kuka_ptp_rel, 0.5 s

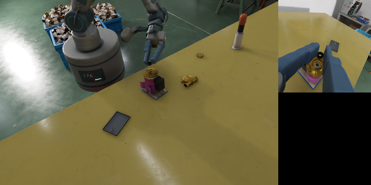R joints -76 30 126 -78 70 -24, 349 350 180, 88 -26 -40, -30 -95 -3, 15. Torso joints 109. Base. Camera 1142 394 781, -70 -10 -71, -1 99 -13

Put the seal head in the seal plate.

PTP_REL {A1 -0.23, A2 4.95, A3 0.32, A4 -2.68, A5 0.24, A6 7.21}
GRIP(11.7)
